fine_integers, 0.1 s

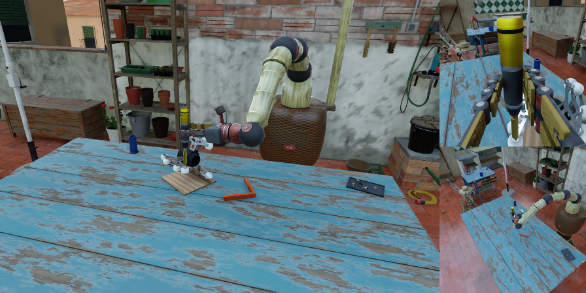R 700 -387 278, -32 -93 -18, -95 33 0, 30. Base. Camera 1643 -17 664, -89 -23 -41, -25 97 2
70031,-38691,27763,10703,-14997,8881,3020,0,0,0

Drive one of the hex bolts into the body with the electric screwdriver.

69999,-38659,27403,10748,-15048,8859,13,-1,7,0
